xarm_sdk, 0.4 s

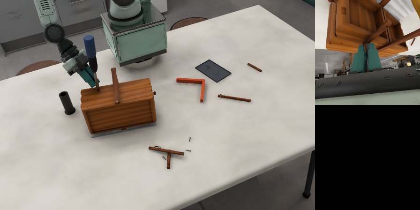R 314 -275 188, 52 36 -78, -59 81 -2, 10. Camera 1239 -337 920, -67 22 -70, 39 92 -8
arm.set_servo_cartesian([313.7, -275.4, 187.7, -178.8, 39.1, -143.4])
arm.set_gripper_position(93)

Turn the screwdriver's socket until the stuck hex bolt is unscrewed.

arm.set_servo_cartesian([314.8, -275.8, 187.8, -178.8, 39.3, -138.3])
arm.set_gripper_position(0)
